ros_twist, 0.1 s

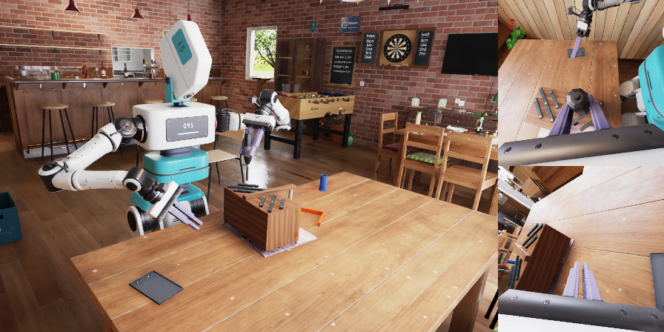R 475 -170 911, 31 66 -68, 16 -74 -65, 9. L 369 138 1098, 15 -56 -82, -96 -26 0, 34. Base. Camera 1385 -744 1457, -72 63 -30, 65 76 4

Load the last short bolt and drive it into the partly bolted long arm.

right_twist: {linear: {x: -0.018, y: -0.131, z: -0.078}, angular: {x: -0.20, y: 0.75, z: -0.81}}
right_gripper: {position: 0.010}
left_twist: {linear: {x: -0.004, y: -0.002, z: -0.024}, angular: {x: 0.00, y: 0.00, z: 0.00}}
left_gripper: {position: 0.024}
cmd_vel: {linear: {x: 0.000, y: 0.000}, angular: {z: 0.00}}
